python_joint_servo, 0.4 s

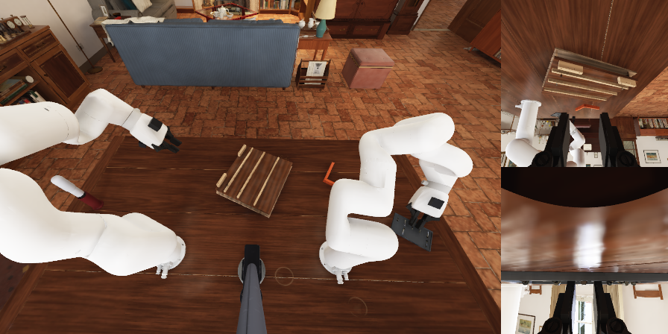R joints -9 60 -58 103 18 84 131, 200 -698 31, -67 36 -64, -48 -88 0, 18. L joints 24 -20 -42 134 26 74 65, 414 328 250, 0 -64 -77, 100 0 0, 30. Camera -87 2 799, 59 2 -81, 3 -100 0
right.servo_j([-0.154, 1.044, -1.007, 1.793, 0.307, 1.471, 2.284])
right.gripper.move(0.018)
left.servo_j([0.419, -0.347, -0.737, 2.340, 0.454, 1.299, 1.130])
left.gripper.move(0.030)

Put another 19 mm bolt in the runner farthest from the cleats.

right.servo_j([-0.154, 1.048, -1.003, 1.796, 0.311, 1.465, 2.286])
right.gripper.move(0.009)
